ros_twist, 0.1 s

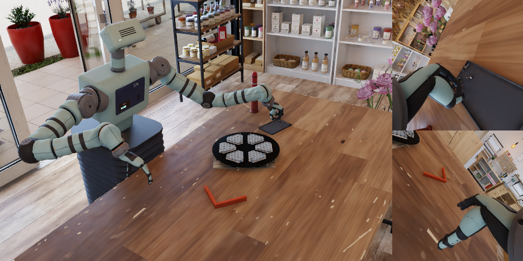R 454 -319 149, 1 0 -100, 98 17 1, 81, tips 13 -11 103, 18 87 105, 3 89 105. L 583 550 26, -10 0 -99, -47 -88 4, 0, tips 15 -34 90, 16 -45 91, 6 -37 57. Base. Camera 1399 -1148 1007, -55 69 -48, 80 59 -7

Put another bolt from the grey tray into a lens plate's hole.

right_twist: {linear: {x: 0.000, y: 0.000, z: 0.000}, angular: {x: 0.00, y: 0.00, z: 0.00}}
right_gripper: {position: 0.081}
right_thumb: {thumb_x: 0.000, thumb_y: 0.000, thumb_z: 0.000}
right_index: {index_x: 0.000, index_y: 0.000, index_z: 0.000}
right_middle: {middle_x: 0.000, middle_y: 0.000, middle_z: 0.000}
left_twist: {linear: {x: -0.004, y: -0.005, z: 0.011}, angular: {x: 0.03, y: 0.21, z: -0.28}}
left_gripper: {position: 0.000}
left_thumb: {thumb_x: 0.000, thumb_y: 0.000, thumb_z: 0.000}
left_index: {index_x: 0.000, index_y: 0.000, index_z: 0.000}
left_middle: {middle_x: 0.000, middle_y: 0.000, middle_z: 0.000}
cmd_vel: {linear: {x: 0.000, y: 0.000}, angular: {z: 0.00}}
